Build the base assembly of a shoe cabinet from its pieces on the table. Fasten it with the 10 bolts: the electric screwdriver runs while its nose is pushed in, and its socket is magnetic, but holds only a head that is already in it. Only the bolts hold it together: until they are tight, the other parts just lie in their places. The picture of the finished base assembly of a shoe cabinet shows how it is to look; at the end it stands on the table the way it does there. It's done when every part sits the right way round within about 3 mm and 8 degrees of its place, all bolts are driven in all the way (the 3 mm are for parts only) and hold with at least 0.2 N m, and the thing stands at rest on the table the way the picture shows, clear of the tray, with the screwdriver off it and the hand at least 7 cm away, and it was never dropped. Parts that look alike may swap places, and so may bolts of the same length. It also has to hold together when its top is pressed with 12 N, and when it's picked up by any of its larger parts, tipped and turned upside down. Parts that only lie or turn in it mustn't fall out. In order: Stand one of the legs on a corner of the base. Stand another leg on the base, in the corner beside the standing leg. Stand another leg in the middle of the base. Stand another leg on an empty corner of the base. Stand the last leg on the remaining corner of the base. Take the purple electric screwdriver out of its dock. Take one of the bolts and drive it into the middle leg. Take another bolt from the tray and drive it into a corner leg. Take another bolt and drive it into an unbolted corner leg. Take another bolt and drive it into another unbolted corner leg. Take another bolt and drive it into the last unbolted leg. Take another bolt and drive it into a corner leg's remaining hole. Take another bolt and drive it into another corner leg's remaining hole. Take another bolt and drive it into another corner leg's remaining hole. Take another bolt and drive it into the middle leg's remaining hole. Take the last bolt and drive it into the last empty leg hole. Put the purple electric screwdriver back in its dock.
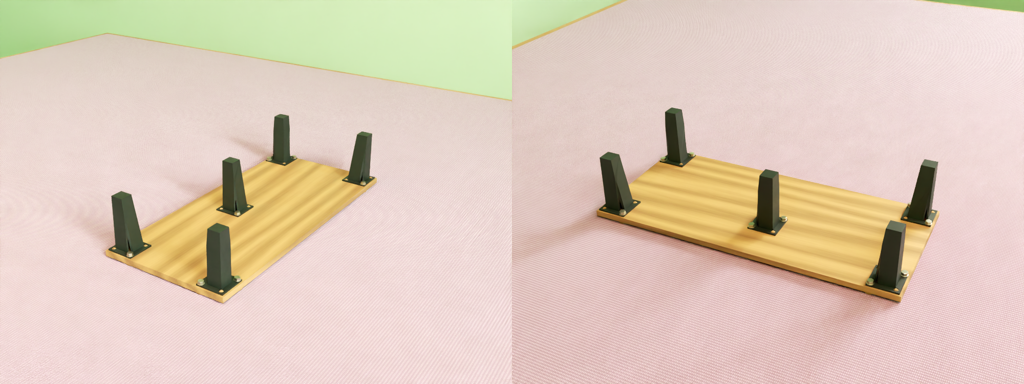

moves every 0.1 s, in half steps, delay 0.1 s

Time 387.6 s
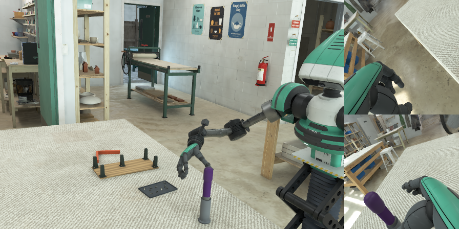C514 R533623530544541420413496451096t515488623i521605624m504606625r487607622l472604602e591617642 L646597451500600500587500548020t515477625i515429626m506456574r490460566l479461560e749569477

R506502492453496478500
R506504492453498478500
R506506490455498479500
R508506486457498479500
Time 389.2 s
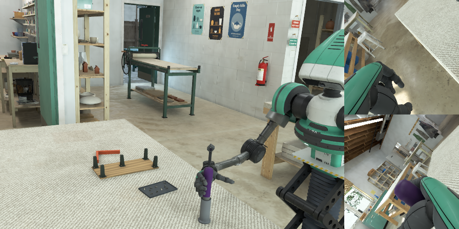C514 R549622504549488414413492451096t515488623i521605624m504606625r487607622l472604602e607631615 L646597451500600500587500548020t515477625i515429626m506456574r490460566l479461560e749569477

hold
hold
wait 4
Ri500499500
Rt503509503i500480503m500492501r500498500
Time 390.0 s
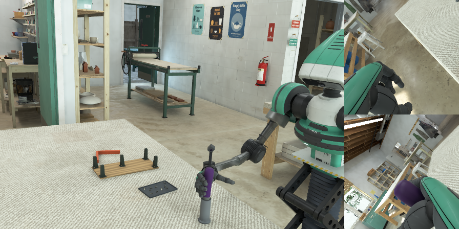C514 R549622503549488414413492451096t515488623i521605624m504606625r487607622l472604602e607631614 L646597451500600500587500548020t515477625i515429626m506456574r490460566l479461560e749569477

Rt511532503i500447491m500467495r500480501l501491504
Rt515556494i499437461m501437465r502442484l504461506
Rt513560483i499463440m501445443r503434453l507436484
Rt509540481i500491451m501472452r502457439l506445453
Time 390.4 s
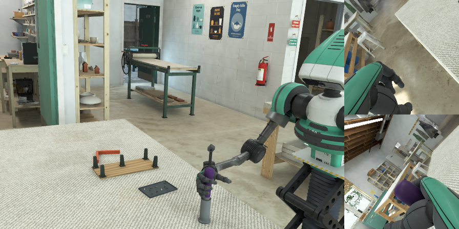C514 R549622503549488414413492451001t528530624i521541601m505553605r489563615l474577609e607631614 L646597451500600500587500548020t515477625i515429626m506456574r490460566l479461560e749569477

Rt504520487i500504479m500497475r501489456l501475451
Rt503511489i500505488m500501490l500498470
Rt501508492i500505486m500502490r500503490l500504487
R498500502500500500500i501507487m500502490r500505491l500506485
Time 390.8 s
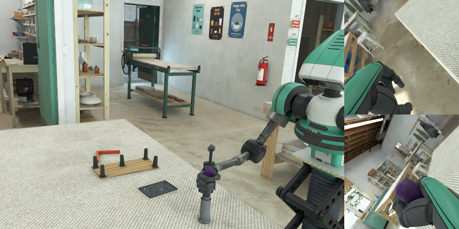C514 R549622503549488414413491451000t534558608i520538575m505539572r490534568l478534566e607631614 L646597451500600500587500549020t515477625i515429626m506456574r490460566l479461560e749569477

Rt500503498i501508486m500504491r500505490l500507485
Rt500503499i501509486m500504490r500506490l500509487
Ri501510485r500506489l500509486
Rt499505498m500505489r500507489
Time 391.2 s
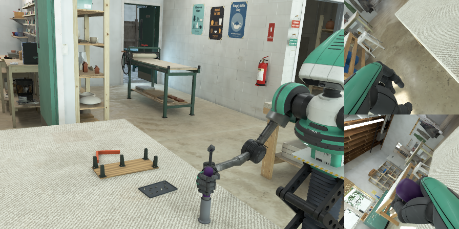C514 R549622503550487414413491451000t535562604i520537574m505538571r490534566l478533563e608631613 L646597451500600500587500548020t515477625i515429626m506456574r490460566l479461560e749569477

Rt499505497i501510484m501505489r499508488
Rt499506496m501506488l500509486
Rt499506496m501507487r499509487l500509485
R498498504t499507496i501510484r499510487
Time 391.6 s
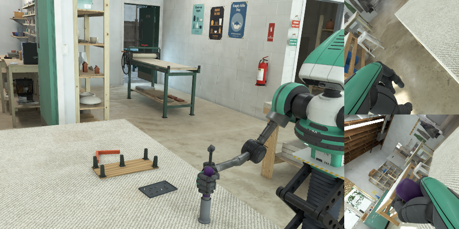C514 R549622503550487414413491451000t535563603i520537573m505537570r490533565l478533563e608631613 L646597451500600500587500548020t515477625i515429626m506456574r490460566l479461560e749569477

R498492504t498507496m500508486
R500482502i501510484l500509485
R500470500t498507495l501508485
R502454498i501510483r500510488
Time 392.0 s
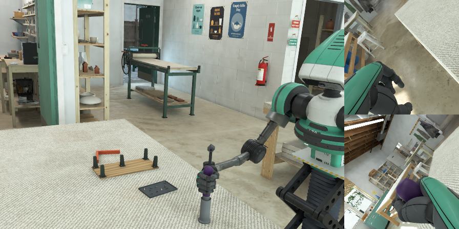C514 R549620503549487414413491451000t535564603i520536573m505537569r490533564l478532561e607631614 L646597451500600500587500548020t515477625i515429626m506456574r490460566l479461560e748569477

R502442500
R502432502i501509483
R500428500t499503498l501509485e465478525
R498424498502500502500t499502499m501508486
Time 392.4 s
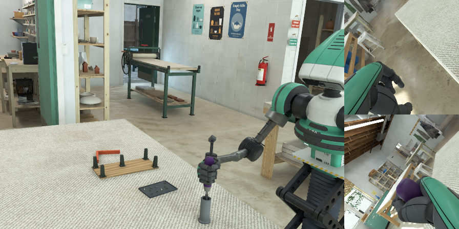C514 R549608503549487414413492451000t535564602i520536572m505537569r491533564l478532561e602628618 L646597451500600500587500548020t515477625i515429626m506456574r490460566l479461560e749569477

R498426500t500501499i501509482
R498434502l501509485
R498448502
R500466500t499502499
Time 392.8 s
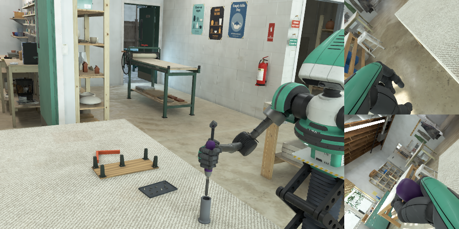C514 R549594503549488414413492451000t536562603i520535572m506536568r491532563l479532561e596623621 L646597451500600500587500548020t515477625i515429626m506456574r490460566l479461560e749569477

R500482500
Rl502509486
hold
hold
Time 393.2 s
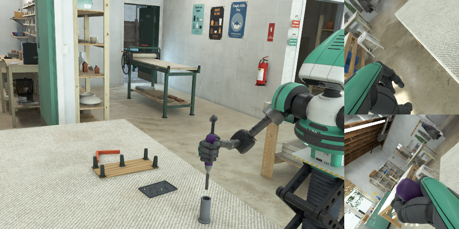C514 R548591502549488414413491451000t536562603i520535571m506536568r491532563l479532561e595622621 L646597451500600500587500548020t515477625i515429626m506456574r490460566l479461560e749569477

hold
Rl502509485
hold
hold
hold
hold
Rr499511489l501509486
Rm500509487
hold
hold
hold
hold
Rl500509486
hold
hold
hold
Rl500508486
hold
Rl500508487
hold
hold
Ri500510483
Rr499511490
hold
hold
hold
Rt498503499
Rt498504499
Ri501510483
Rt499503498
hold
Rl500508487
hold
hold
hold
hold
hold
hold
hold
Rm501509488
hold
hold
hold
hold
Rr500511489
hold
hold
hold
hold
Ri502510483
Rm500509487
hold
Rt499503499i501510483r499511489
hold
hold
hold
hold
hold
hold
hold
hold
Rl501509487
hold
hold
hold
Rm501509487
hold
hold
Rl500508487
hold
Ri500510483
hold
hold
hold
Ri501510483
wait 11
Rm500509487
hold
hold
hold
hold
hold
hold
hold
Rl500508487
hold
hold
hold
hold
hold
Ri502510483
hold
hold
Ri501510483
hold
hold
hold
hold
hold
hold
hold
hold
hold
hold
Rm501508487
hold
Lt500499499i500501500
Lt501493495i500503500
Lt504480480i501514501
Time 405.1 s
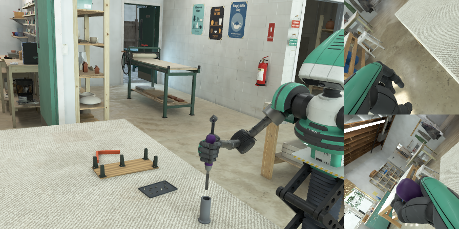C514 R548591502549488414413491451000t536562604i520535571m506536569r491532564l478531561e595622621 L646597451500600500587500548019t515477624i515429626m506456574r490460566l479461560e749569477

Lt505480466i501517500
Lt504487465i501518498l499500500
Rl501509487 Li501509498
Lt501501490i501504499
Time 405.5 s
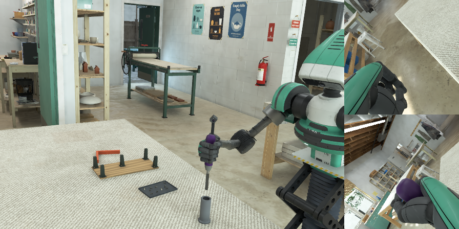C514 R548591502549488414413491451000t536562604i520535571m506536569r491532564l478531561e595622621 L646597451500600500587500548000t520454588i517448625m506457574r490460566l478461560e749569477

Lt501500496i500502500
Lt500501497i500504499
hold
Li500501500
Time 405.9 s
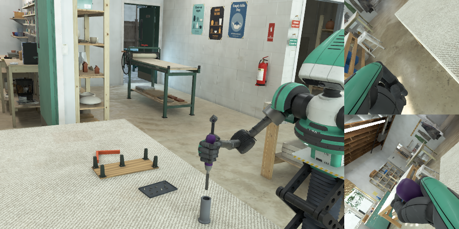C514 R548591502549488414413491451000t536562604i520535571m506536569r491532564l478531561e595622621 L646597451500600500587500548000t521455582i517451625m506457574r490460566l478461560e749569477

Ri500510483
Rl500508487
hold
hold
Ri501510483
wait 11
Rm500509487r499511490
hold
hold
hold
hold
hold
hold
R504494504502498502500 L494500504500504500500
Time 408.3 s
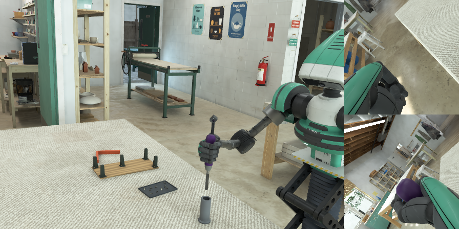C514 R548591502549488414413491451000t535562604i519535571m505536569r491532564l478531561e595622621 L646597451500600500587500548000t521456581i517452624m506457574r490460566l478461560e749569477

R508488508504496502500i502510483 L484504509500508500500
R521498519508488508500r499511489 L465512521500518500500
R541518533515478516500 L443520536500528500500
R555536542517470519500i501510483 L425526545500536500500
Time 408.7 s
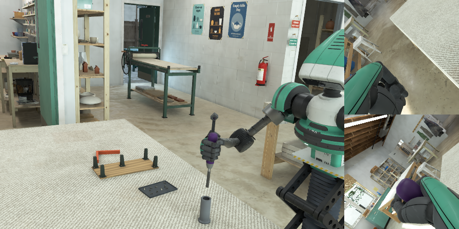C514 R552591505555493417416490446000t536562604i520535571m505536569r491532564l478531561e594621623 L641599454500600500592500540000t521456581i517452624m506457574r490460566l478461560e746569475

R564546546517464523500 L418526547500540500500
R568552548517462527500 L418526547500540500500
R570554548517462529500 L422528549500542502500
R570552550513462530500 L424526551500542502500
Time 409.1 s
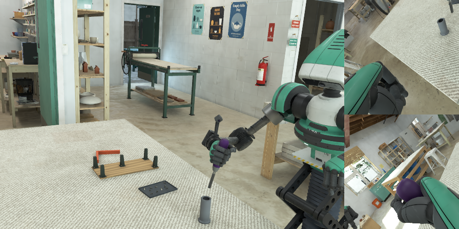C514 R566602515572512432433486427000t536562604i520535571m505536569r491532563l478531561e594622631 L624605463501600500599499513000t521456581i517452624m506457574r490460566l478461560e733569467

R568552550511460530500 L420522549500542502500
R568552550509460532500m501509487e499496526 L416522551500540502500
R570550550507462532500 L414522553500540502500
R572548550503462532500 L418524555500542500500e404508487
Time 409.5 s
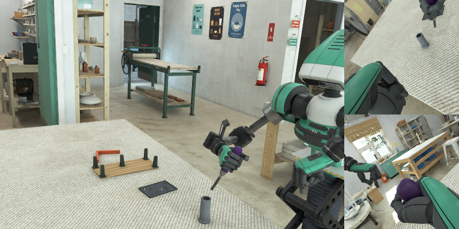C514 R580614526583533454459480411000t536562604i520535571m505536569r491532563l478531561e595623637 L606610474501600500598499483000t521456581i517452624m506457574r490460566l478461560e716571460

R572544548501462532500 L424526551500542500500
R572544548499460532500l500509488 L426526548500542502500
R572548548497460532500 L424530547500542502500
R572552546495462530500 L422524547500540502500
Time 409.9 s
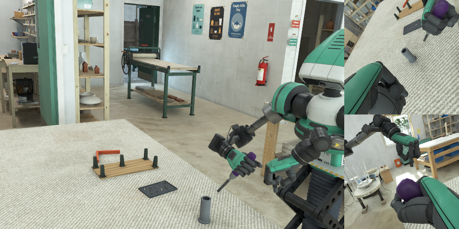C514 R595624536583551476488474404000t536562604i520535571m506536569r491532563l478531561e597623642 L590615485501600500588499453000t521456581i517452624m506457574r490460566l478461560e695574459

R574554546493462530500 L422524551500540502500e399512523
R574552548489462530500 L424522553500540502500
R576548550487462528500 L428522548498538502500
R576548550485462527500e515504530 L443520540498530502500
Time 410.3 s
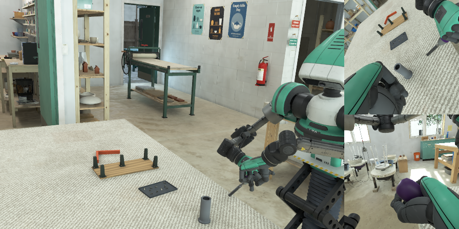C514 R610636546574567493519469407000t536562604i520535571m506536569r491532563l478531561e600624646 L574621495501600500571499430000t521456581i517452624m506457574r490460566l478461560e674577464

R574548550483464527500 L461514527500520502500
R561554542485468523500 L478506515500510502500
R543562531489476516500
R523560515492484510500r500511490
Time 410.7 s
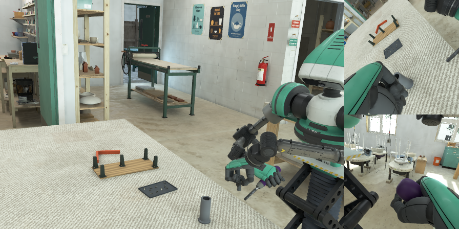C514 R624648556563578502546465418000t536562604i520535572m506536569r491532563l478531561e604626652 L566623500501600499561499421000t521456581i517452624m506457574r490460566l478461560e662579470

R506546506 L502498500500500500500
R500526500498498502500
hold
Rr499511490
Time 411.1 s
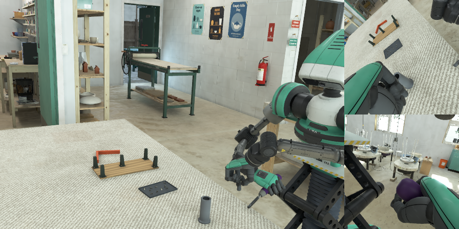C514 R625657557560580503551464422000t536562604i520535572m506536569r491532563l478531561e607627652 L566623500501600499561499421000t521456581i517452624m506457574r490460566l478461560e661579470

hold
R500498500498500502500 L500500500
hold
hold
hold
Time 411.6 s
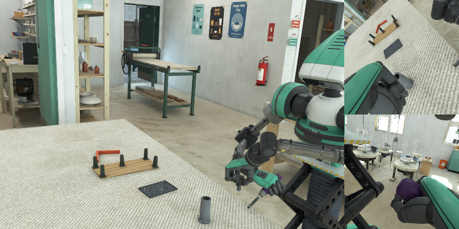C514 R625657557560580502551464422000t536562604i520535572m506536569r491532563l478531561e607628652 L566623500501600499561499421000t521456581i517452624m506457574r490460566l478461560e661579470

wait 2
Rl500508487 B501498500
B504493500
R498498502m500509487 B508484500
B513474500
B518464500
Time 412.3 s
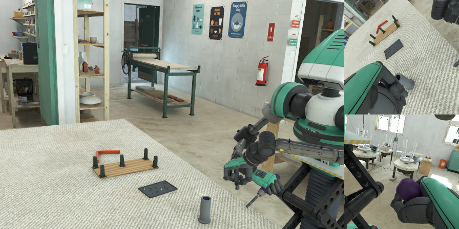C514 R623656559560580503551464422000t536562604i520535571m505536568r491532563l478531560e604628654 L564623502500600500561500421000t521456581i517452624m506457574r490460566l478461560e659579472

B522457500
B525450500
B528445499
B530441499
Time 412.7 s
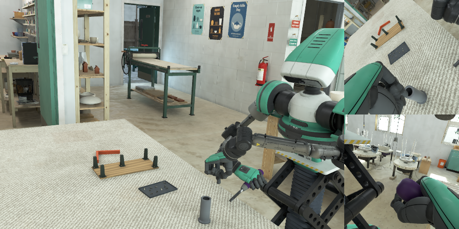C514 R604657572560580502551464422000t536562604i520535571m505536568r491532563l478531560e582628669 L545623515500600500561499421000t521456581i517452624m506457574r490460566l478461560e637579487

B532438500
B532436500
Rr498511491 B532437500
B531439499
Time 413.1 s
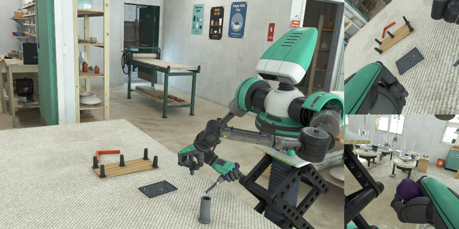C514 R583657586560580502551464422000t536562604i520535571m505536568r491532563l478531560e564628681 L524623529501600499561499421000t521456581i517452624m506457574r490460566l478461560e619579499

B529443500
B527447500
Rr499511490l501509487 B524454500
B520461499
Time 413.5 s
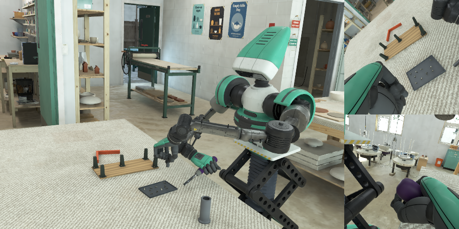C514 R560657601560580502551464422000t535562604i520535572m505536569r490532564l478531560e542628696 L501624545501600499561499421000t521456581i517452624m506457574r490460566l478461560e596579514

B515470500
Rm501509487 B511478500
Rr500511490 B506488500
hold
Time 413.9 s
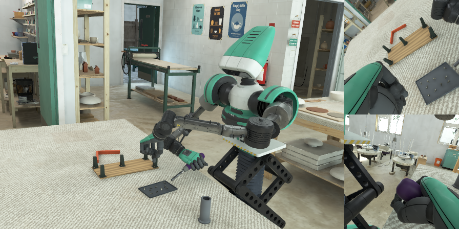C514 R547657610560580502551464422000t535562604i520535572m505536569r490532564l478531561e529628706 L488623554501600499561499421000t521456581i517452624m506457574r490460566l478461560e583579523

hold
hold
hold
hold
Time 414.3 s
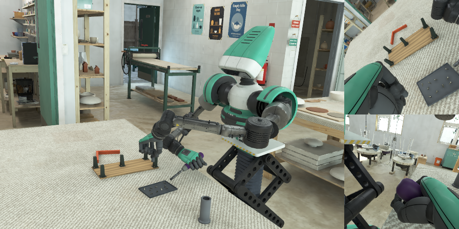C514 R547657610560580502551464422000t535562604i520535572m506536569r491532564l478531561e529628706 L488623554500600499561499421000t521456581i517452624m506457574r490460566l478461560e583579523

hold
Rr499511490
hold
Rl500508487
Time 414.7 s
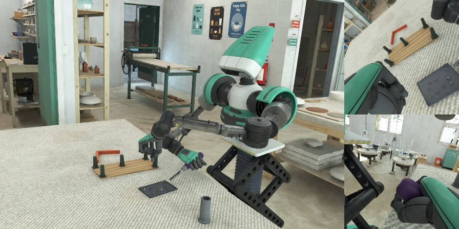C514 R547657610560580502551464422000t535562604i520535572m506536569r491532564l478531561e529628706 L488623554501600499561499421000t521456581i517452624m506457574r490460566l478461560e583579523

hold
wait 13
L500508500
L500520500
L504540498
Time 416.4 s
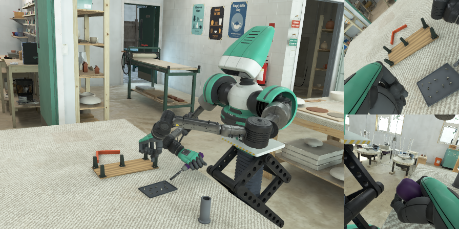C514 R547657610560580502551464422000t535562604i520535572m506536569r491532564l478531560e529628706 L488624554501600499561499421000t521456581i517452624m506457574r490460566l478461560e583579523

L506556496
L508568492
L508568492
L506552494
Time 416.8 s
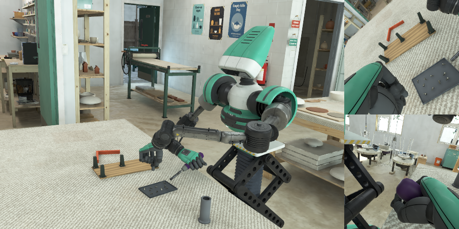C514 R547657610560580502551464422000t535562604i520535572m506536569r491532564l478531560e529628706 L489635553501600500561499421000t521456581i517452624m506457574r490460566l478461560e584584524

L504532496
Rr498511490 L502514498
hold
hold
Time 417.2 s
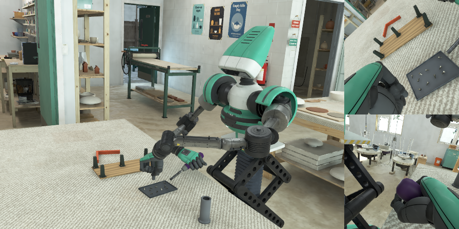C514 R547657610560580502551464422000t535562604i520535572m506536569r490532563l478531560e529628706 L490643552501600500561499421000t521456581i517452624m506457574r490460566l478461560e585588524

Rr499511490l500509488
hold
Rm500509488
hold
hold
hold
hold
Rr500511490
hold
hold
hold
hold
hold
hold
Rm501509487
Rl501509487
hold
Rr499511490
hold
hold
Ri502510483
Rl500508487
hold
hold
hold
hold
hold
Ri501510483
hold
hold
hold
hold
hold
hold
hold
hold
hold
hold
Rr498511489
hold
hold
Rr499511490
Rm500509487
hold
hold
hold
hold
hold
hold
hold
Rr500511490
hold
hold
hold
hold
Rm501509487
hold
hold
hold
hold
hold
hold
Rr499511491
hold
hold
hold
hold
hold
hold
Rl500509488
hold
hold
Ri502510483
hold
hold
hold
hold
hold
hold
Rr498511490
Ri501510483
hold
Rr499511490
hold
hold
hold
hold
hold
hold
hold
Rr500511490l501509487
hold
hold
hold
hold
Rr499511490l500508487
hold
hold
Rm500509487
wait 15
Ri502510483
hold
Rm501509487
hold
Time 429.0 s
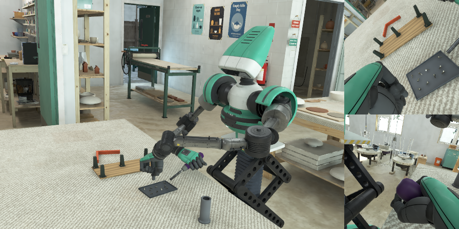C514 R547657610560580502551464422000t536562604i520535572m505536568r491532563l478531560e529628706 L490643552501600499561499421000t521456581i517452624m506457574r490460566l478461560e585588524

hold
hold
Rr498511490
hold
Ri501510483
hold
Rr499511490
hold
hold
hold
hold
hold
Rr500511490
hold
hold
hold
Rl500509488
hold
Rr499511490
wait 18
Ri502510483
hold
Rl500509487
Rm500509487
Rr498511490
hold
hold
Rr499511490
Ri501510483
hold
hold
hold
hold
hold
hold
Rr500511490
hold
hold
hold
hold
hold
hold
Rm501509487r499511490
hold
hold
hold
hold
hold
Ri502510483
hold
hold
hold
hold
hold
hold
hold
hold
Ri501510483
hold
hold
hold
hold
hold
hold
hold
hold
Rl501509487
hold
hold
hold
hold
hold
Rr498511490l500509487
hold
hold
Rr499511490
hold
hold
hold
hold
hold
hold
hold
hold
Rr500511490
hold
Ri502510483
hold
hold
hold
Rr499511490l499508488
hold
hold
hold
Ri501510483l500509488
hold
hold
hold
hold
Rm500508487l501509487
hold
hold
hold
hold
hold
hold
hold
Rr498511490
hold
hold
hold
Rr499511490l500509488
hold
hold
hold
Rm501509487
hold
Rr500511490
Ri502510483
hold
hold
hold
Rl500508487
hold
hold
hold
hold
Ri501510483
Rr499511490
hold
hold
hold
hold
hold
Rl500509488
hold
hold
hold
hold
hold
hold
Rr498511491
hold
hold
hold
Rr499511490
hold
Rl501509487
hold
Ri502510483
Rr500511490
hold
hold
hold
hold
hold
Rl500509488
hold
Ri501510483
R498494498500498500500
R494486496504496496500m500509488r499511490
R486474488510492488500
R473458477515486479500
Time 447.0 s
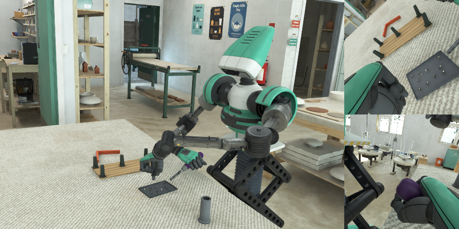C514 R546655610562578505551464422000t536562604i520535572m505536569r491532563l478531561e527628702 L490643552501600499561499421000t521456581i517452624m506457574r490460566l478461560e585588524

R467450469517480473500
R469460469517482475500
R477478475513486484500
R485498482
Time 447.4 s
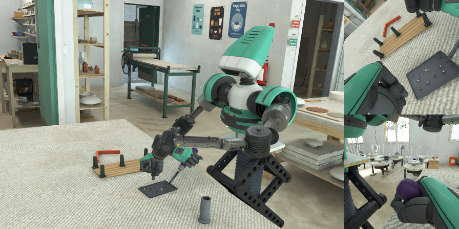C514 R541647605573565520554464424000t535562604i520535572m505536569r491532563l478531561e522627689 L490643552501600499561499421000t521456581i517452624m506457574r490460566l478461560e585588524

R492510490
R496512494
R498508496
Rr498511491
